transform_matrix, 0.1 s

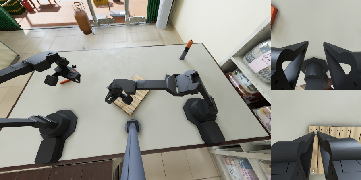R 202 109 66, 16 23 -96, 79 -61 -1, 6. L 300 342 146, 0 1 -100, -49 -87 -1, 34. Head -6 60. Camera -94 -7 652, 50 -5 -87, -10 -100 0
right matrix: 0.585 0.794 0.161 0.202 0.761 -0.607 0.227 0.109 0.279 -0.010 -0.960 0.066; gripper: 0.006
left matrix: 0.871 -0.491 -0.001 0.300 -0.491 -0.871 0.008 0.342 -0.004 -0.006 -1.000 0.146; gripper: 0.034
head: -0.099 1.047

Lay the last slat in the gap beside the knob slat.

right matrix: 0.566 0.806 0.173 0.195 0.767 -0.592 0.248 0.122 0.302 -0.008 -0.953 0.057; gripper: 0.002
left matrix: 0.871 -0.491 -0.001 0.300 -0.491 -0.871 0.007 0.342 -0.004 -0.006 -1.000 0.146; gripper: 0.033
